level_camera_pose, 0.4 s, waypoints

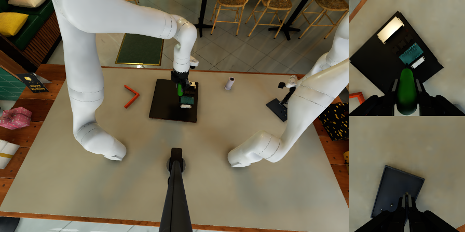R 690 756 478, 0 100 0, 64 0 77, 2. L 35 623 494, 1 100 0, 68 -1 -73, 31. Camera 805, 0 89 45, 100 0 0
R672689370500600500564500577002 L509656374501600500568499427031

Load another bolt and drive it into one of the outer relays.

L509657374501600500568499427022
